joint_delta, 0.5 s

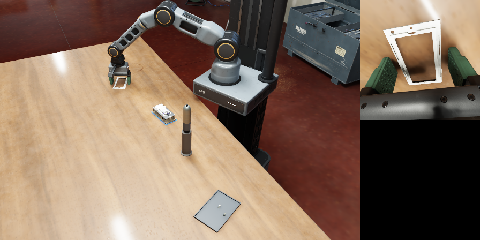R joints 64 60 74 0 47 79, 301 -501 13, 0 0 -100, 59 -80 -1, 84. Torso joints 474. Base. Camera 1279 721 934, -61 -50 -61, -63 77 0

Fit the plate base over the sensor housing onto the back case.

R500500499501501504490 B500500500
